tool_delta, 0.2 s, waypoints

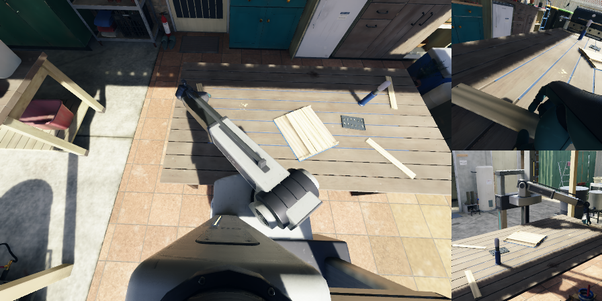R -160 847 708, -15 92 36, 97 7 22, 13, tips 17 24 104, 18 72 105, 7 32 70, -8 29 64, -17 31 56. Base. Camera 884, 0 93 36, 100 0 0

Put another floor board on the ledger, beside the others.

R503519475500500500488t501508498i501493497m500499500r500500499l501499501 B500500500
